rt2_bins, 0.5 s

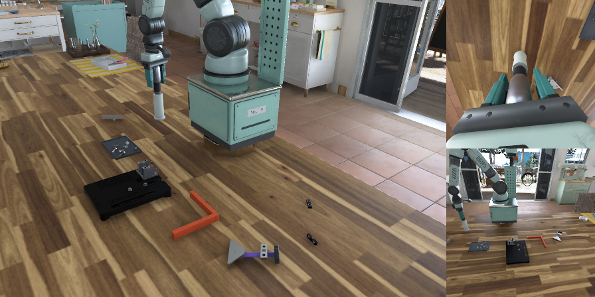R 105 -362 157, 0 0 -100, 96 30 0, 54. Camera 705 935 613, -51 -71 -47, -81 58 1

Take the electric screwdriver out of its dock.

0 128 128 127 128 128 128 218
